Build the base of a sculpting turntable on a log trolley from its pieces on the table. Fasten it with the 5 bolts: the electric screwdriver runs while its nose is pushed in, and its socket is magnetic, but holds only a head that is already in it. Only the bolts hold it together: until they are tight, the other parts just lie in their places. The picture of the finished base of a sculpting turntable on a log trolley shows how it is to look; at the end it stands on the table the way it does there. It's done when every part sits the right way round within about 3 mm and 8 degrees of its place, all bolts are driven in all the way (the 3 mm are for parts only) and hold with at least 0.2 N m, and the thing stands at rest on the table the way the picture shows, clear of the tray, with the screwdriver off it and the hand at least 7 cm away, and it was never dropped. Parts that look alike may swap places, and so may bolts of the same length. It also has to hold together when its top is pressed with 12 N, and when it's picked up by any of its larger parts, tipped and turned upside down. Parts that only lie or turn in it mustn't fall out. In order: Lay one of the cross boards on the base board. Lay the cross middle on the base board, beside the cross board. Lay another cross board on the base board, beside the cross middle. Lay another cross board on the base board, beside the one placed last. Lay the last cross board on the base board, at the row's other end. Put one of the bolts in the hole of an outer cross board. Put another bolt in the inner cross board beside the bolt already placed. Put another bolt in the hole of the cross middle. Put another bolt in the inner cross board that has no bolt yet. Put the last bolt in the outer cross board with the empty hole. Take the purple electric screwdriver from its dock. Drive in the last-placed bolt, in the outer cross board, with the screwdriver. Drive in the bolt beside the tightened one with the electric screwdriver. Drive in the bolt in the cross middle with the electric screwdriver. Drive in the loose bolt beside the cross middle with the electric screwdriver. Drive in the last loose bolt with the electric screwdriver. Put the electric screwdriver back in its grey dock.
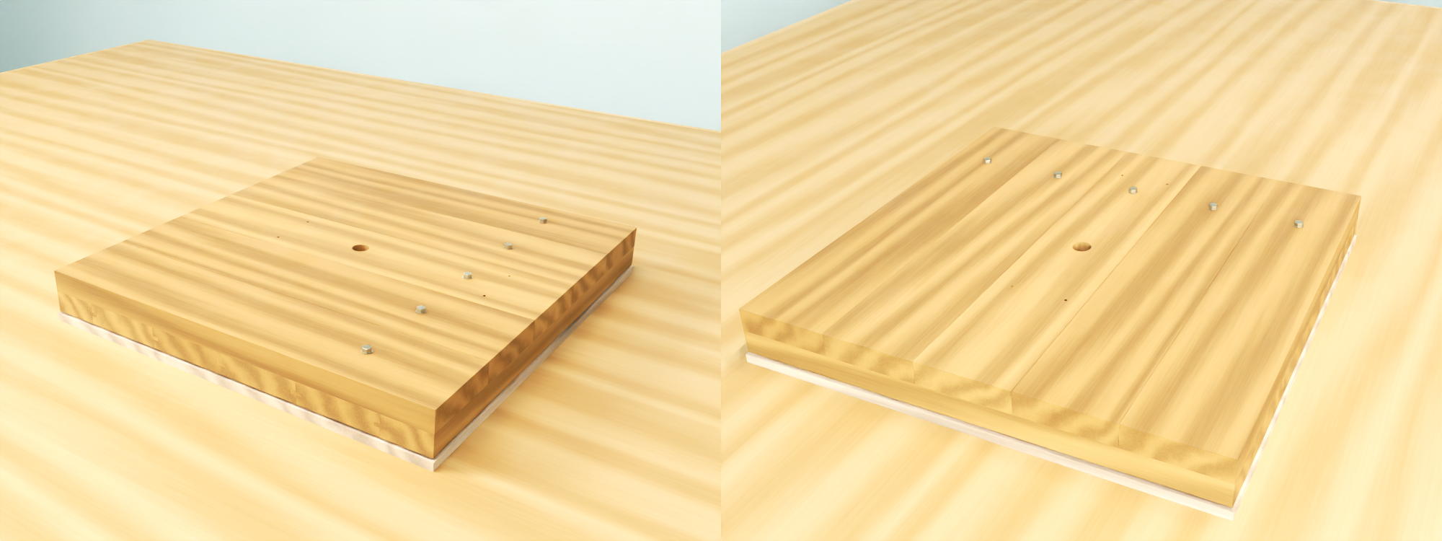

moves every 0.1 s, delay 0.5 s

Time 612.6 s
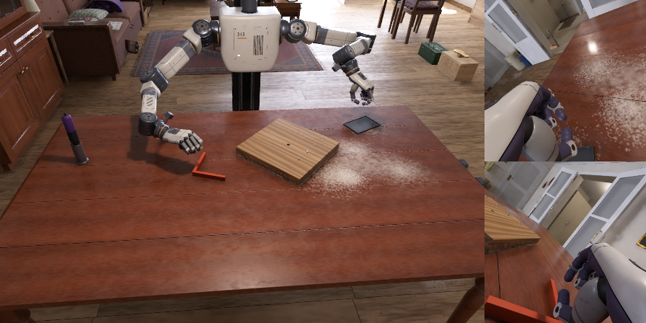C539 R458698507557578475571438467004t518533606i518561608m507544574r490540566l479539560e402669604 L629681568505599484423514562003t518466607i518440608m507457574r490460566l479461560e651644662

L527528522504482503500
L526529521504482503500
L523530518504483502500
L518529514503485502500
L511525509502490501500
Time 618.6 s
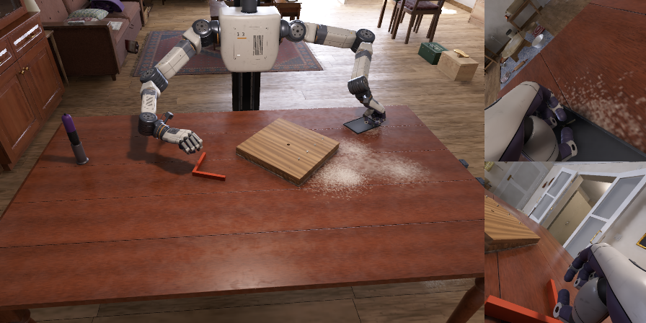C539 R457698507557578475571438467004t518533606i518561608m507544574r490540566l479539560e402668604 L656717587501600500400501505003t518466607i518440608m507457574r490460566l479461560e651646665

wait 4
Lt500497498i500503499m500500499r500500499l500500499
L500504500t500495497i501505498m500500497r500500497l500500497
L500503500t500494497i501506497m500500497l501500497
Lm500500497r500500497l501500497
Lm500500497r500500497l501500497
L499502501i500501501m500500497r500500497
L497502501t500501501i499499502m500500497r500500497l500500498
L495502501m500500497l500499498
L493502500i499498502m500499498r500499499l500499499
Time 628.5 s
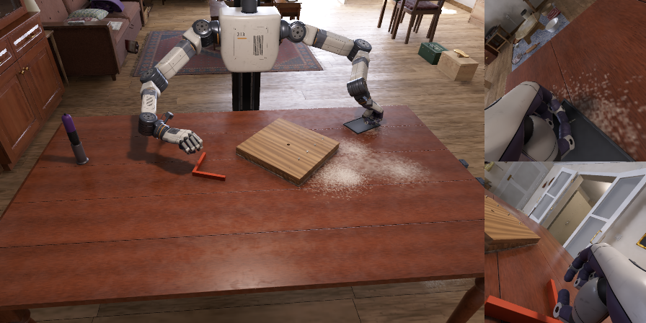C539 R457698507557578475571438467004t518533606i518561608m507544574r490540566l479539560e402669604 L653717587500600500401500487000t518459605i519446607m506455563r490457556l478458551e648657664

Ll501501502
L500498500m500500503r500501502l500501502
Li500501500
Lm500500502r500500502l500500501
hold
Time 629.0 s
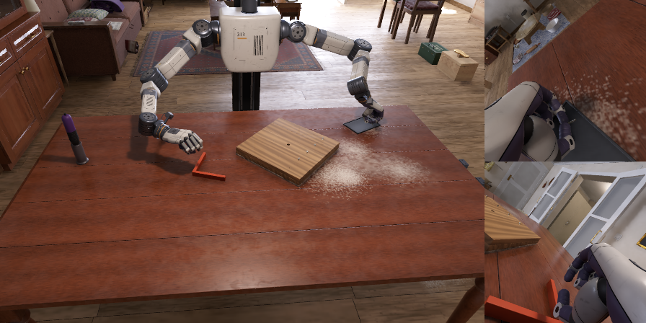C539 R458698507557578475571438467004t518533606i518561608m507544574r490540566l479539560e402669604 L653715587500600500401500487000t518460605i519446607m506456565r490458557l478459552e649656663

Lr500500501l501500501
Lm500500501
hold
hold
hold
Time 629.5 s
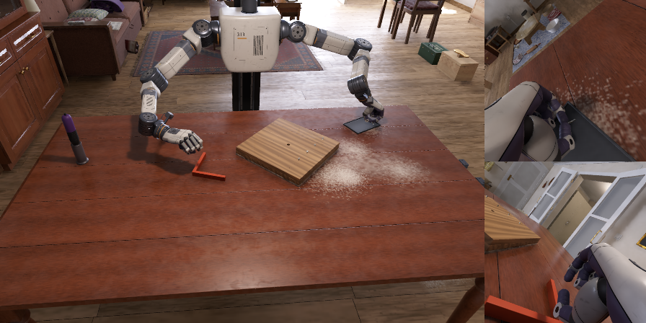C539 R458698507557578475571438467004t518533606i518561608m507544574r490540566l479539560e402669604 L653714587500600500401500487000t518459606i519446607m506456568r490459561l478460555e649656663

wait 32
L500499500
L500496500
L499491499500501499500
L495487496500504497500
L491485492500508495500
L485486489499513492500
L482487487499515490500
L479488486499517489500
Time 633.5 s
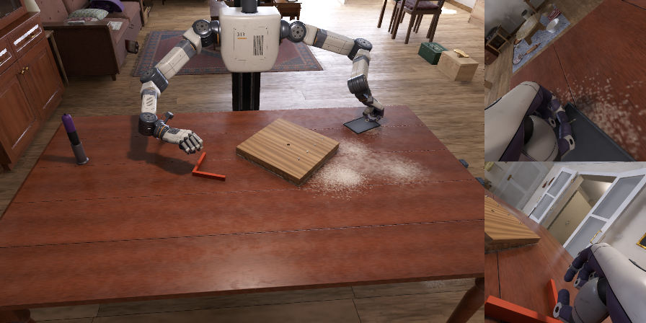C539 R458698507557578475571438467004t518533606i518561608m507544574r490540566l479539560e402669604 L653713587500600500401500487000t518459606i519446608m506456569r490459562l479460556e649656663

L479489484499517489500
L479490483499517489500
L479491483499517489500
L478492482499518489500
L478493483499518489500
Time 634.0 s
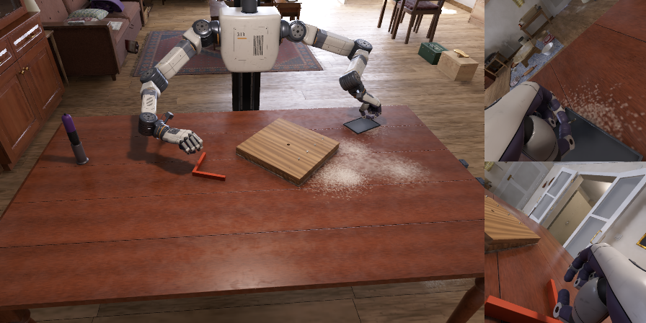C539 R458698507557578475571438467004t518533606i518561608m507544574r490540566l479539560e402669604 L648706582512599498401512505000t518459606i519446608m506456569r490459562l479460556e649656662

L478493483499517489500
L479493484499517489500
L479493484499517489500
L479494484499518488500
L478494483498518489500
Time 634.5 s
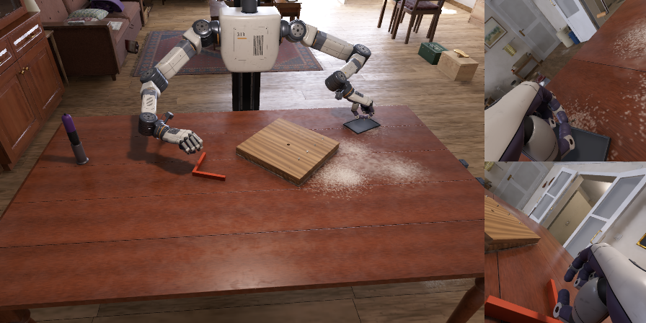C539 R458698507557578475571438467004t518533606i518561608m507544574r490540566l479539560e402669604 L638701574528595491410530532000t518459606i519446608m506456569r490459562l479460556e647661657

L478495484498517489500
L478496483499517489500
L479497483499517489500
L479497483499517489500e499500495
L479496483499518489500
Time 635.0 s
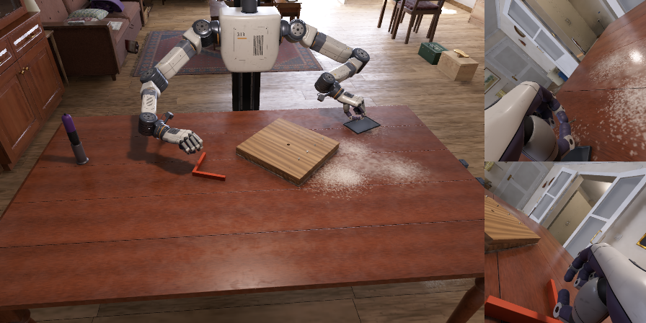C539 R458698507557578475571438467004t518533606i518561608m507544574r490540566l479539560e402669604 L628697565542588479431546556000t518459606i519446608m506456569r490459562l479460556e645665653

L479496483499518489500
L479497484499517489500
L480498484499517489500
L480498483499517490500
L480497484498517490500
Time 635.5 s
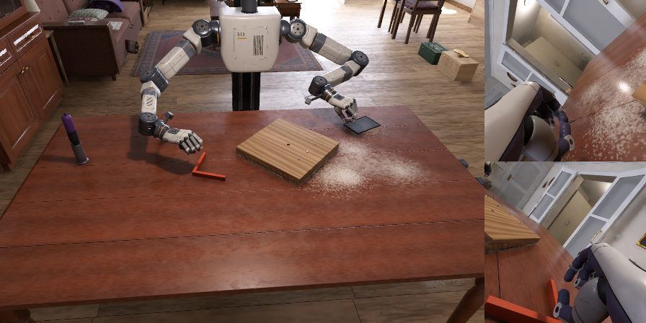C539 R458698507557578475571438467004t518533606i518561608m507544574r490540566l479539560e402669604 L617695557550579464459558571000t518459606i519446607m506456569r490459562l479460556e643667651

L479497485498518490500
L480498485499518489500
L481498484499517489500
L481498484499517489500
L480498483499518489500
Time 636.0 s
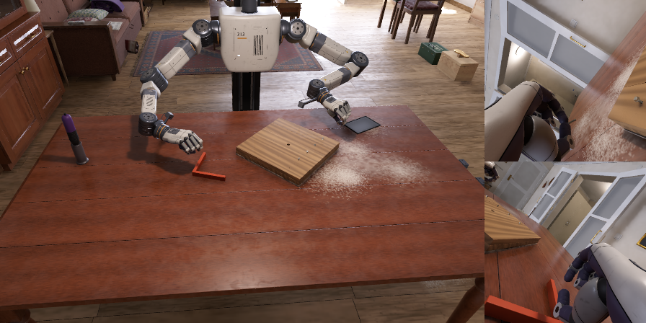C539 R458698507557578475571438467004t518533606i518561608m507544574r490540566l479539560e402669604 L607693548551569449492563577000t518459606i519446607m506456569r490459562l479460556e642668649

L480499483499518489500
L480498483499518489500e500495492
L480499483499518489500
L481498482499517489500
L481499483499517490500
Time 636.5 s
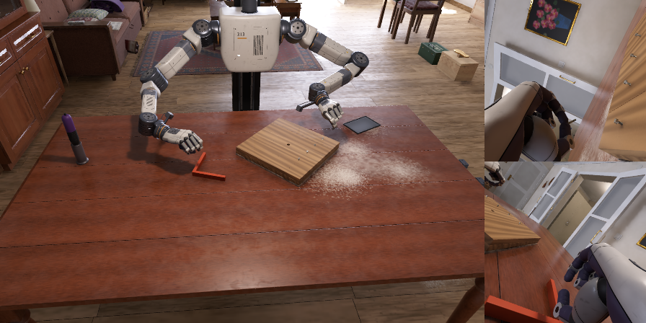C539 R458698507557578475571438467004t518533606i518561608m507544574r490540566l479539560e402669604 L597692540546559433526563573000t518459606i519446607m506456569r490459562l479460556e642667647

L481499482499518489500
L481499483499518489500
L480499482499517489500
L480500483499517490500
L481500483499517490500
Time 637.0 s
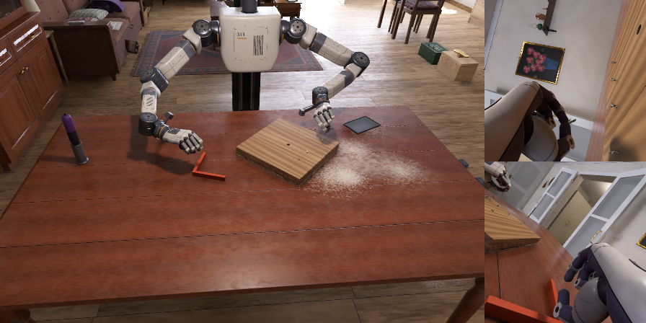C539 R458698507557578475571438467004t518533606i518561608m507544574r490540566l479539560e402669604 L587691531534550420558556560000t518459606i519446607m506456569r490459562l479460556e642666643

L481499483499517489500
L481498482499517489500
L480499481500518489500
L480500481500518489500
L480501482499517489500
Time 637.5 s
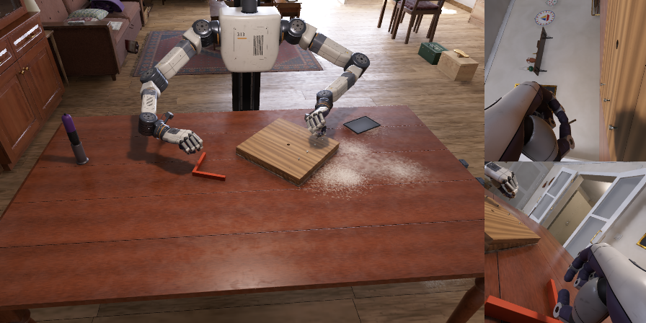C539 R458698507557578475571438467004t518533606i518561608m507544574r490540566l479539560e402669604 L576690522518543412582544538000t518459606i519446607m506456569r490459562l479460556e640665637

L480501483499517489500
L480502483499517489500
L480501482500517489500
L481503481500517489500
L482503481499518489500e475498472
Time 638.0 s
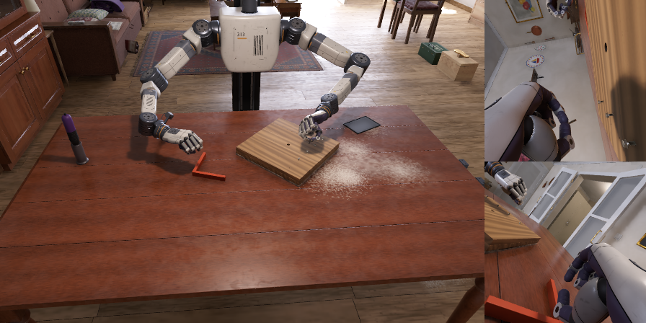C539 R458698507557578475571438467004t518533606i518561608m507544574r490540566l479539560e402669604 L566690513500540408596527512000t518459606i519446607m506456569r490459562l479460556e636660626

L481504481499518489500
L480504481499517489500
L480505481500517488500
L482507482500516489500
L484509484499514490500
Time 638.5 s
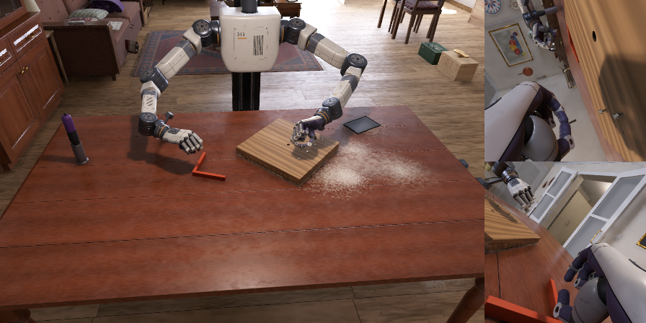C539 R458698507557578475571438467004t518533606i518561608m507544574r490540566l479539560e402669604 L556691504481541411598508483000t518459606i519446607m506456569r490459562l479460556e628657613

L487511487499511492500
L492510492500507495500
L496507496
L499504499500501499500
hold
